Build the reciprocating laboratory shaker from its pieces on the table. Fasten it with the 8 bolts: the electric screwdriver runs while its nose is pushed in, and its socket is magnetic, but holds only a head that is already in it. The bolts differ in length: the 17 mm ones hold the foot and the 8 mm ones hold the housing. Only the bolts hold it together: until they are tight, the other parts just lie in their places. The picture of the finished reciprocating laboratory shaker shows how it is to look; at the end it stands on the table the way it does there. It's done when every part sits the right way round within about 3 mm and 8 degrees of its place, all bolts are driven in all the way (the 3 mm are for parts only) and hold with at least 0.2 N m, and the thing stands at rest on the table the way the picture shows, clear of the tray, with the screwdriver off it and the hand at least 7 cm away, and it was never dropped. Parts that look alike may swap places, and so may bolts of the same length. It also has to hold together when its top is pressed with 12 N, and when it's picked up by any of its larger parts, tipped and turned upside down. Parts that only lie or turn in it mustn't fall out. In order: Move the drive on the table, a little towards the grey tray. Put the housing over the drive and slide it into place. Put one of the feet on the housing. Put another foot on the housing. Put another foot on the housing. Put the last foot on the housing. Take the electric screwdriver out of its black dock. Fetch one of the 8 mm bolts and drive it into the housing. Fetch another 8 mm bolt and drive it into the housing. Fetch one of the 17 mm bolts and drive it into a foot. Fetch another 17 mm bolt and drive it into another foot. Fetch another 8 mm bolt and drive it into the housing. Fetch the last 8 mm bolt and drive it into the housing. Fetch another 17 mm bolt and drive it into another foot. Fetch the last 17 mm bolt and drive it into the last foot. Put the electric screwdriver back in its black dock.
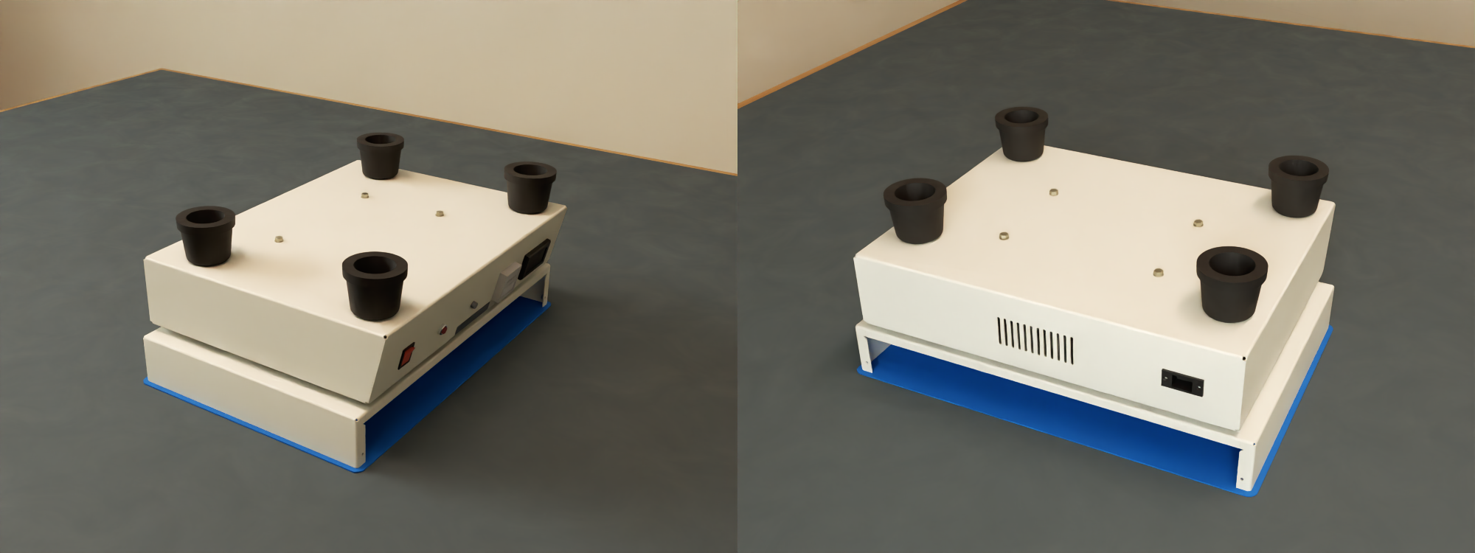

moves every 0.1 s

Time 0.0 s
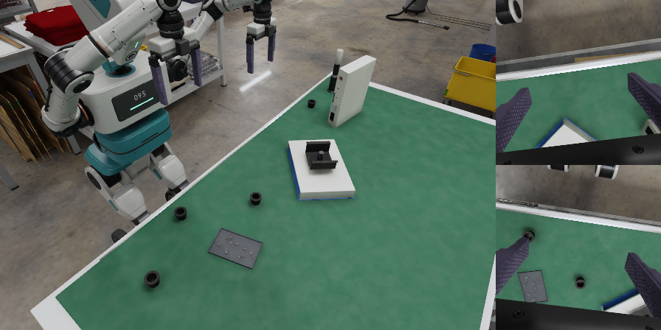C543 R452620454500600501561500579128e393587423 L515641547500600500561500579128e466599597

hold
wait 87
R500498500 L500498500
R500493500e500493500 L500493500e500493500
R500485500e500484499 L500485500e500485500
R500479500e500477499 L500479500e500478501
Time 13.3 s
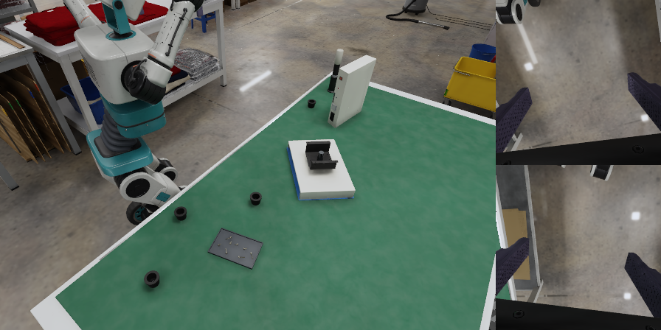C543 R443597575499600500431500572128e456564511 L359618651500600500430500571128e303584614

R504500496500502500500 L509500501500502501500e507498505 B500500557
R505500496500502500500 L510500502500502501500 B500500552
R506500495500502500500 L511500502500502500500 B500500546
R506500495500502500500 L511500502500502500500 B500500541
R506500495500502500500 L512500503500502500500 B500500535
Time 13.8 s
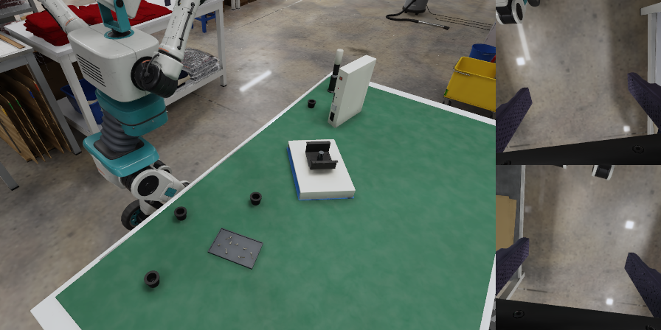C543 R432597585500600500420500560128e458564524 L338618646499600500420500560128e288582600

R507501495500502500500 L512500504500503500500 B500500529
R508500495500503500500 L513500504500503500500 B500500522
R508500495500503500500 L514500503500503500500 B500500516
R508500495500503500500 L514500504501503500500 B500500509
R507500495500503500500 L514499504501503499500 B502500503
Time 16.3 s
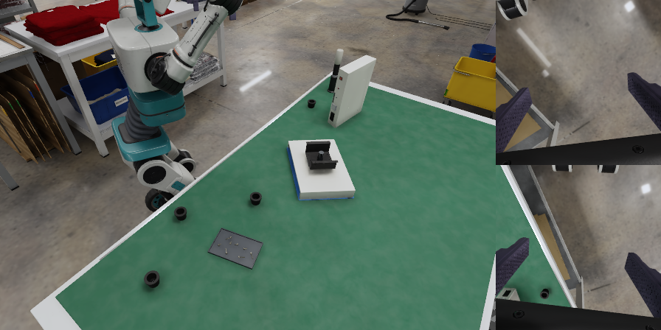C543 R481597567500600500462499593128e486564498 L432618668500600500461500592128e368569646

R501499496500501500500 L506500498500501500500 B515499423
R501499496500502500500 L506499498500501500500 B516499421
R501500496 L505500498 B516499419
R501500497 L504500498500501499500 B516499418
R500500497 L502500498 B516498418
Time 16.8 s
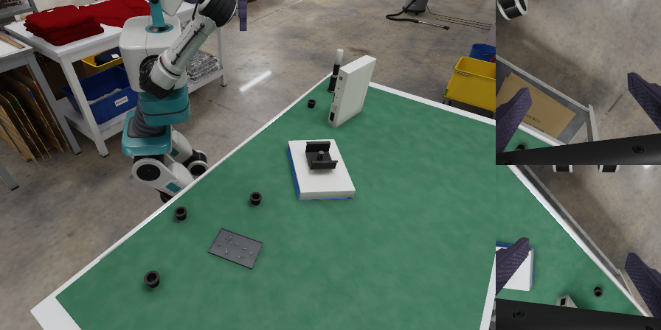C543 R498597537500600500498500600128e480564473 L488618649499600500497500600128e416568651

L501500498500501500500 B517498418
B517499418
R500500501 L500500501 B516499420
L498500503 B515499422
R500499502 L497499503500499499500 B515499424
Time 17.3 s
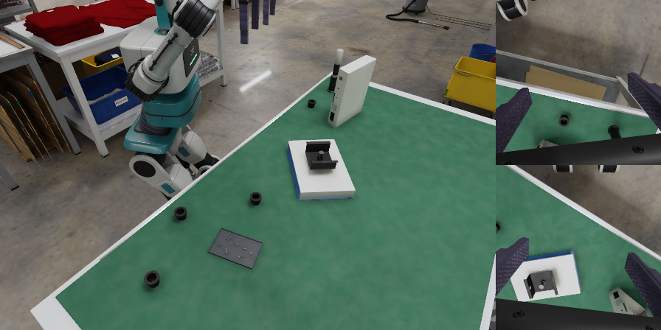C543 R504597508500600500529500596128e467564452 L530618618499600500529500596128e461568642

R501500502 L497500503 B515499426
R501501503500499500500 L498500504500499500500 B514499430
R501500504 L497500505500498500500 B513499433
R501499505500498500500 L496500507 B513499438
R502500505 L496500508500499500500 B512500442
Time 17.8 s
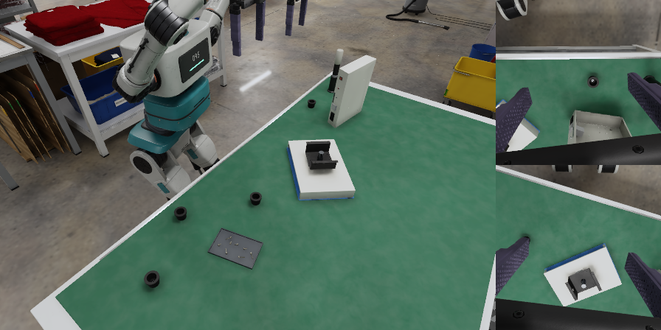C543 R502597484500600501552499586128e452564441 L554618584500600501551500586128e495569625

R504500505500498500500 L496500509500498500500 B511500447
R504500506500498500500 L496500510500497500500 B509500453
R503500507500498500500 L496500511 B508499459
R504500507500497500500 L496500511499498500500 B507499464
R505500506500497500500 L496500512499497500500 B506500470
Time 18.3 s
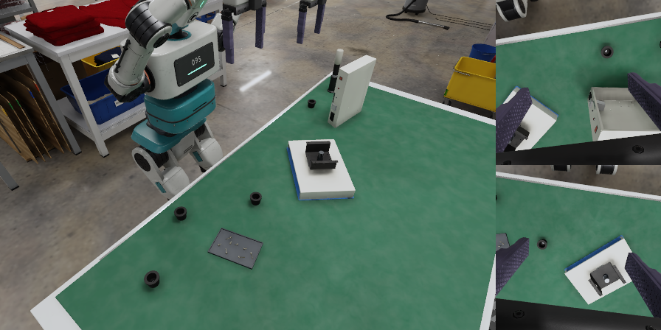C543 R500597471500600501563499578128e443564437 L565618563500600500562500578128e513572613

R505500507500498500500 L496500513500497500500 B505500477
R505500508500497500500 L497500514500497500500 B503500484
R505500508500497500500 L497500514500497500500 B502500490
R506500508499497500500 L496500515500497500500
R506500507499497500500 L497500514500498500500
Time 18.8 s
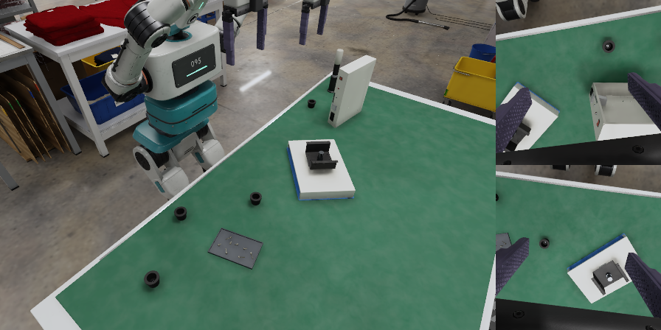C543 R501597470500600501563500578128e443564439 L566618562500600500562500578128e517575613

R504500506500498500500 L497500510500498500500
L498500505
R501500500 L499500502
hold
L500500500
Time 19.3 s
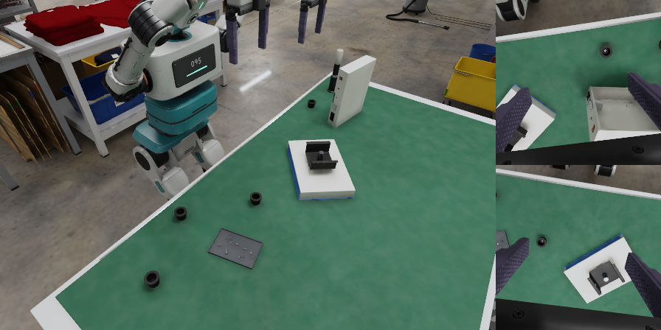C543 R503597472500600501561500579128e444564441 L565619565500600500561500579128e516577616

hold
hold
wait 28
L504498501499499497500
L509496501497497493500e492498505
L514493503496495489500e486498509
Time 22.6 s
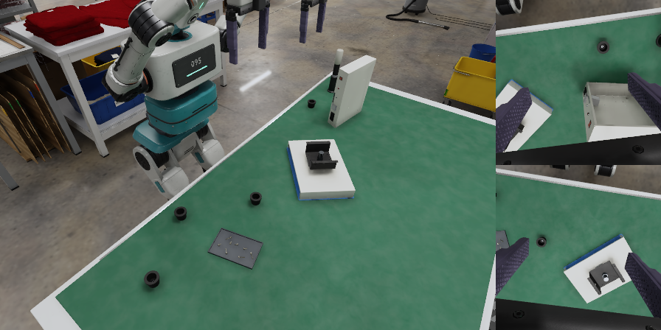C543 R503597472500600501561500579128e444564441 L567618566505600498559499581128e514577617

L520490504494493484500
L527487504493492479500
L532485505493491476500
L532485504494492474500
L531486502495494473500
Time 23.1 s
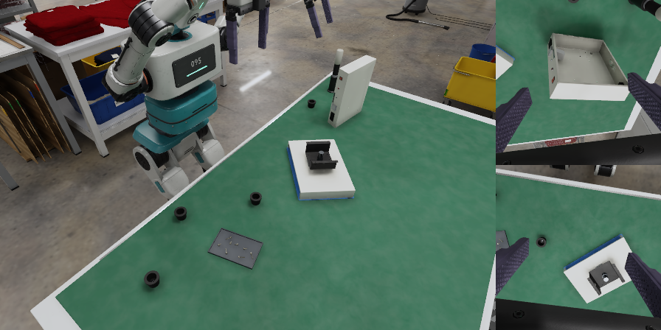C543 R503597472500600501561500579128e444564441 L582611568545589490544488589128e508584626

L531487499498496473500e500525514
L530487496501498473500
L528489491503500473500
L525490487504502473500
L522492481506505473500
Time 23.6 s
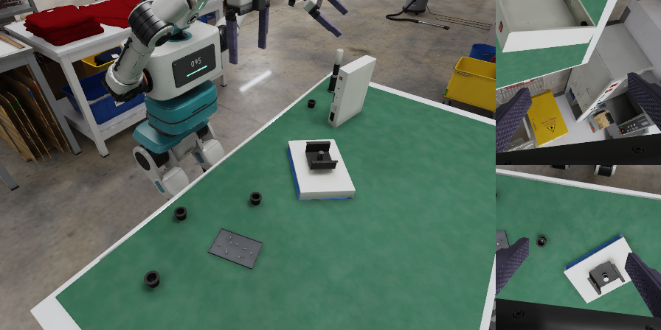C543 R502597472500600501561500579128e444564441 L598604564583555492530467590128e510595631

L519493475508508474500
L515495469510510475500
L512496466510512476500
L508498462510513477500
L504499459511514478500
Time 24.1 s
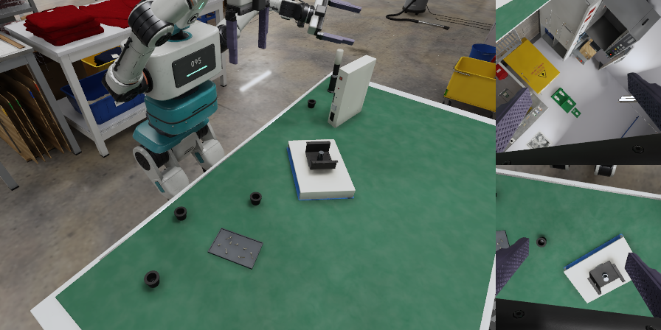C543 R502597472500600501561500579128e444564441 L606602547597514480524439575128e516604630

L501501456511516479500
L499502454511517479500
L496504454512517480500
L493507454512518481500
L490508455511519481500
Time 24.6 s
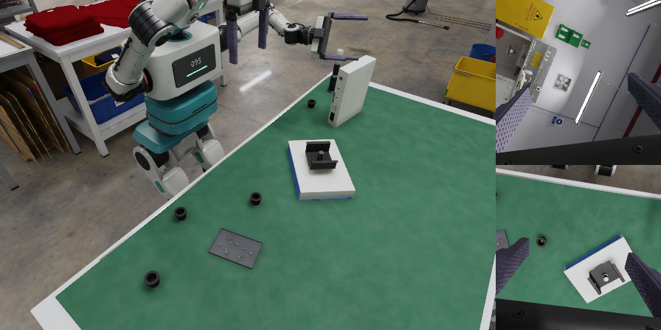C543 R503597472500600500561500579128e444564441 L605604524587488453518418554128e524616627

L488510455512519482500
L487511455512519482500
L486512456512519482500
L484514457512519483500e511538483
L483515460513519483500
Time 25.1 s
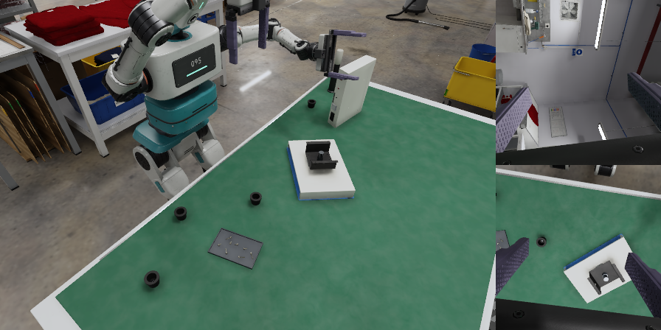C543 R503597472500600500561500579128e444564440 L598610499558477422502404530128e530632619

L483518464513518484500
L482520466513518484500e508547468
L480521467514519484500
L479521468514520484500
L479522470514519484500
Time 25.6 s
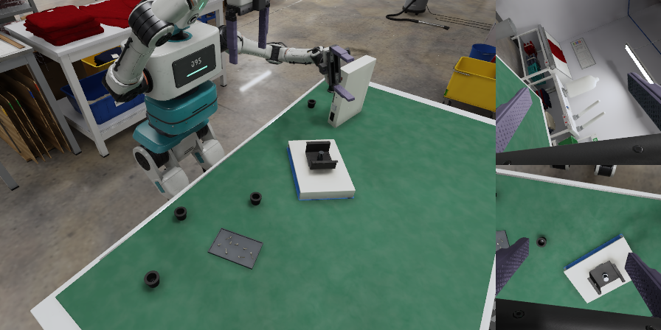C543 R503597472500600501562500579128e444564441 L587621478520488403478403507128e536653602

L480525473514518485500
L482526478515518485500
L483527481517517484500
L484527485517516484500
L485528488517516485500
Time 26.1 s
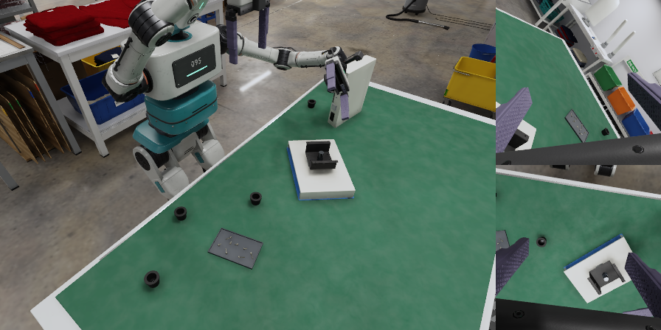C543 R503597472500600500561500579128e444564441 L576636464483520404446416492128e544650585

L486528489518516485500
L487527489518516484500
L489527491518515484500
L491526494519513484500
L495524497519512483500
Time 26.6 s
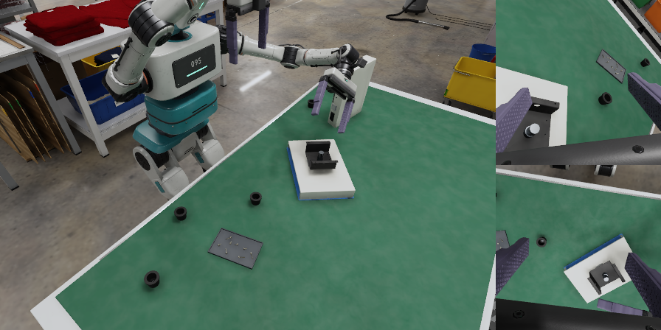C543 R503597472500600500561500579128e444564441 L570652459469558425421441486128e550639567

L498521500520511483500
L501520503521510483500
L503518504521509483500
L503517505520508483500
L503516505520508483500
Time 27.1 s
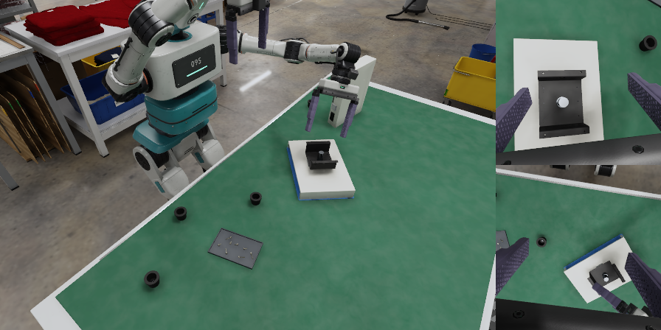C543 R503597472500600500561500579128e444564441 L570663460483590459404475487128e550627551

L504514504518508484500
L503511503515506487500
L503508503511504490500
L502505502507503494500
L501503501
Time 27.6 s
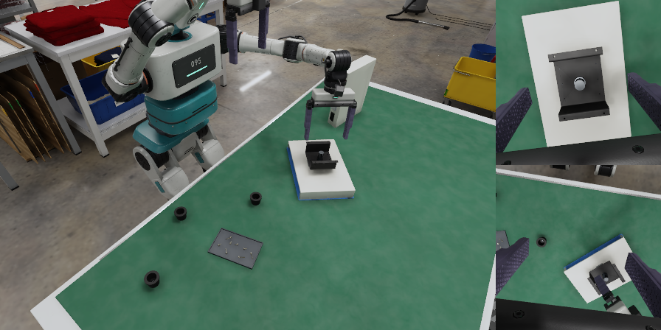C543 R503597472500600501561500579128e444564441 L571668462501599485400500494128e548621541

L500501500501500499500
hold
hold
hold
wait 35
L500501500500500500460
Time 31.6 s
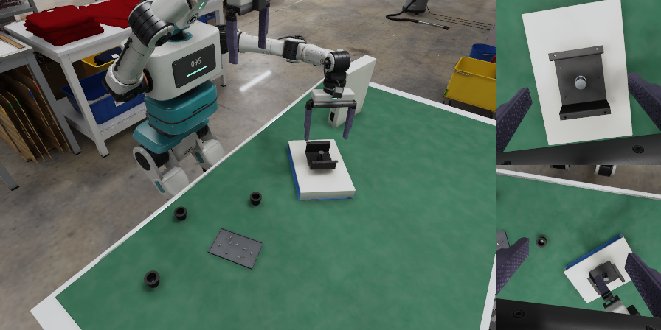C543 R503597472500600501561500579128e444564441 L571669462501599486400501494128e548621541

L500505501500500500460
L500510502500500500460
L500518502
L499524503
L499529504500500500460
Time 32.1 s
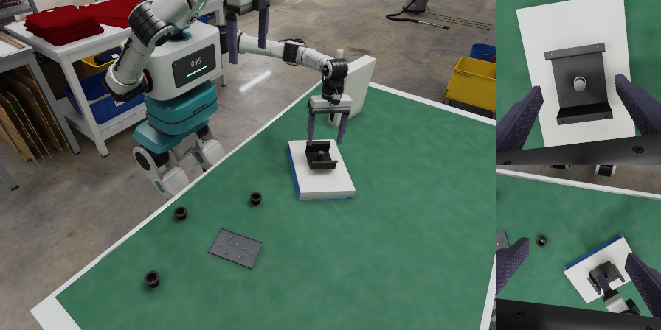C543 R503597472500600501561500579128e444564441 L571676463501599486400501494088e548625543

L499530503500500500460
L500527502500500500479
L500523501
L500519501
L500515500
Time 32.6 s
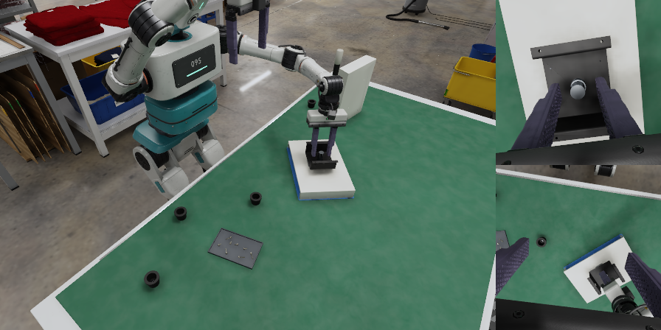C543 R503597472500600501561500579128e444564441 L571690464502599486400501494047e548632545

L500510500
L500507500
L500504500
hold
hold
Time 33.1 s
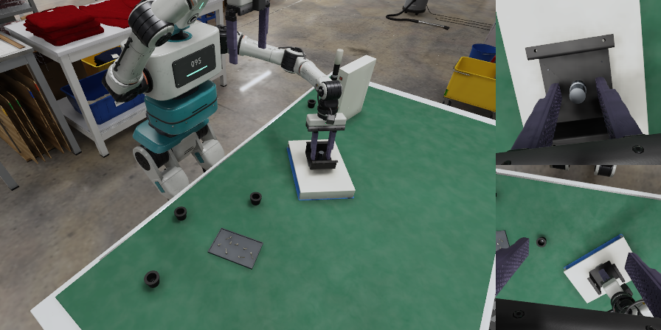C543 R503597472500600501561500579128e444564441 L571694464502599486400501494047e548634545

L500500500500500500460
L500500500500500500460
L500500500500500500460
hold
L500499500500500500462
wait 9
L500497500
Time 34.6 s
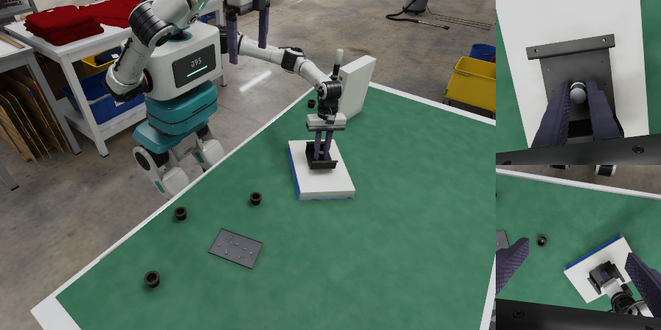C543 R503597472500600501561500579128e444564441 L571694464502599486400501494022e548634545

L499494500
L499489500
L497485500500501500500
L491482501499504500500
L484481501499508500500
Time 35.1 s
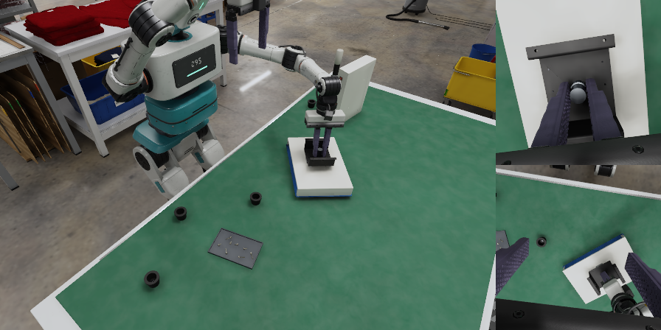C543 R503597472500600501561500579128e444564441 L569690464501599486400501497022e548632546

L477486502500511500500
L471491502500514500500
L467495503500516501500
L466496503500516501500
L468498503500515500500
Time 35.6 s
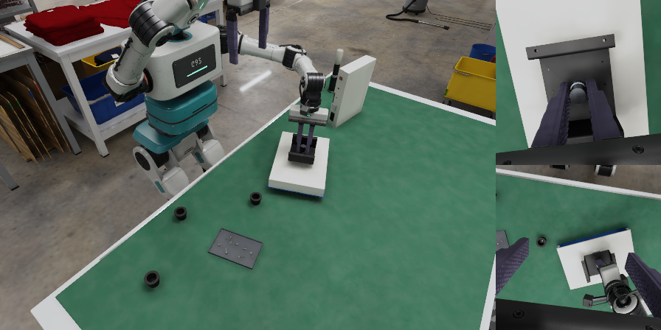C543 R503597472500600501561500579128e444564441 L551687466497599486404501527022e549633549

L473499503500513500500
L481502502500509501500
L488504501500505501500
L494506501500502500500
L498506501
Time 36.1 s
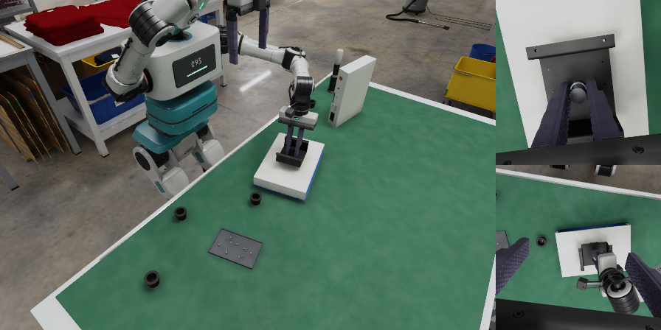C543 R503597472500600501561500579128e444564441 L544691466495599487408500539022e549635550

L500505501500500500500
L500504500
L500501500
L499499500
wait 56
L500501500500500500524
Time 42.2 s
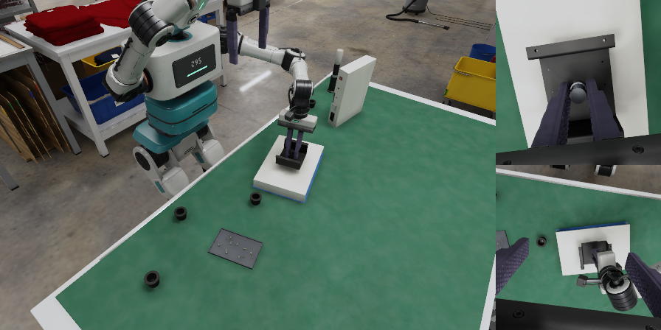C543 R503597472500600501561500579128e444564441 L544694466495599487408500539022e549636550

hold
hold
hold
hold
hold
R500501500 L500499501
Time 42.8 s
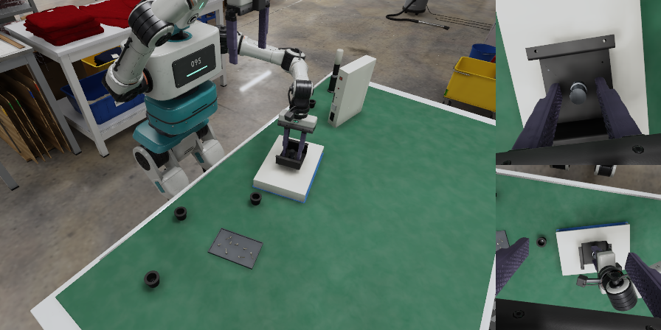C543 R503597472500600501561500579128e444564441 L544694466495599487408500539046e549637550

R501505498503502499500 L500495501
R501510495506504498500e490502483 L500489500
R501517490511508497500e483505473 L500482499
R502523487515511497500 L501475501500499500540
R505528483519513497500 L505470505501496500540
